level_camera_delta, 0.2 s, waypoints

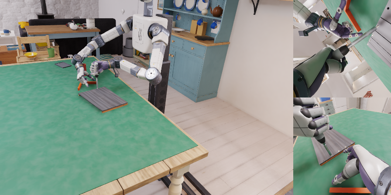R -396 686 1512, 70 71 -7, -17 7 -98, 72, tips 15 -12 123, 16 106 124, 7 43 74, -10 40 66, -22 39 59. L -360 564 1408, -48 13 -87, 87 -10 -49, 0, tips 35 -64 103, 20 -38 67, 5 -37 67, -9 -34 62, -22 -33 58. Base. Camera 733, 3 46 89, 100 -6 0

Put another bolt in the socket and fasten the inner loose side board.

R500500500500500500499t500500500i500500500m500500500r500500500l500500500 L500502500500500500500t499498499i500491490m501492488r499492493l499492489 B500500500
